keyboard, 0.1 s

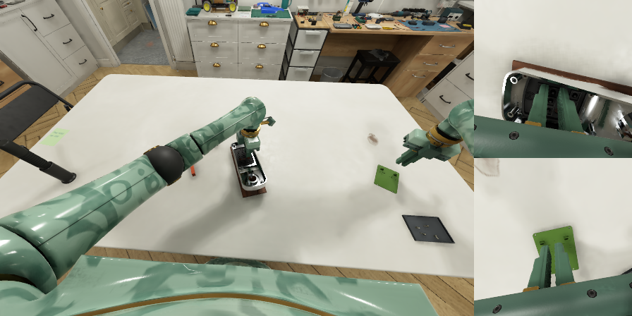R 602 480 315, -1 100 0, 83 0 -55, 8. L 44 520 386, 0 100 1, 22 1 -97, 15. Base. Camera 1311, 0 82 57, 100 0 0

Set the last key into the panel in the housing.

L> w1 z15
